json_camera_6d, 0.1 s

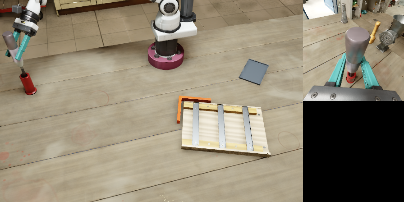R -519 -172 1109, -35 93 -10, -91 -31 28, 36. Camera 1668, 0 -67 -74
{"arm": {"position": [-0.519, -0.172, 1.109], "rotation": [-0.230, -0.188, -0.955, -0.909, -0.308, 0.279], "gripper": 0.036}}

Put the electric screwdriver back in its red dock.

{"arm": {"position": [-0.519, -0.153, 1.131], "rotation": [-0.231, -0.186, -0.955, -0.909, -0.309, 0.280], "gripper": 0.000}}
